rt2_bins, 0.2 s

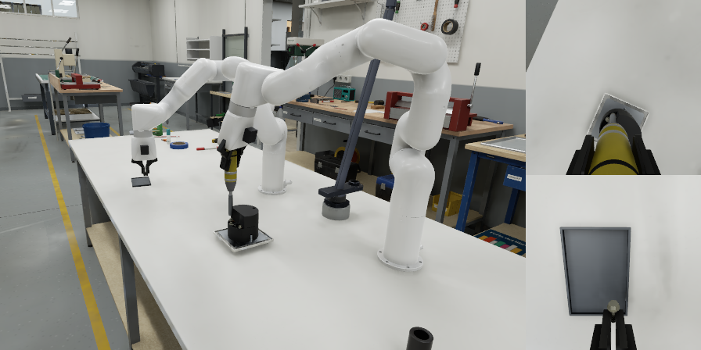R 511 -653 827, 0 0 -100, -98 19 0, 4. L 426 -22 1017, 9 -24 -97, -92 -40 1, 37. Camera 908 894 1305, -52 -80 -30, -84 54 3

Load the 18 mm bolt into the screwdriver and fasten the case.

0 128 129 128 128 128 126 255 128 128 129 128 128 128 254
